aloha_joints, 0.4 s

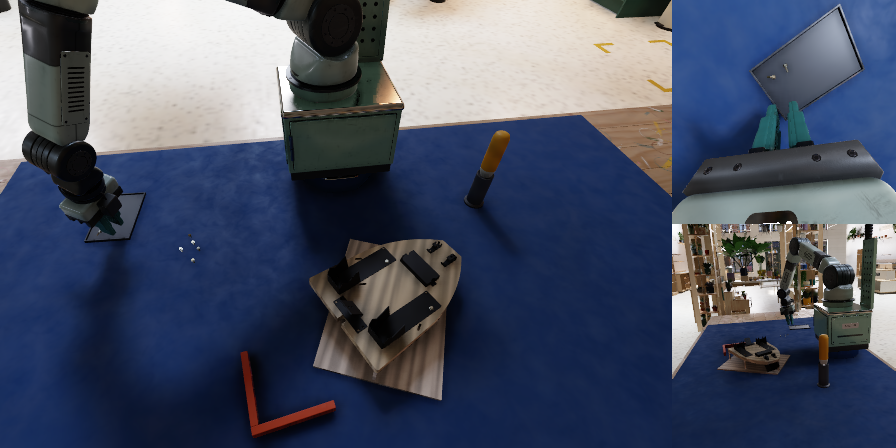R joints 69 58 5 96 -36 29 -97, 168 -516 47, -19 -12 -97, -89 45 12, 16. Camera 740 -130 633, -65 12 -75, 16 99 2
[1.196, 1.020, 0.079, 1.673, -0.632, 0.505, -1.701, 0.17]

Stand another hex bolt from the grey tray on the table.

[1.586, 1.146, 0.391, 1.447, -0.554, 0.698, -2.282, 0.17]
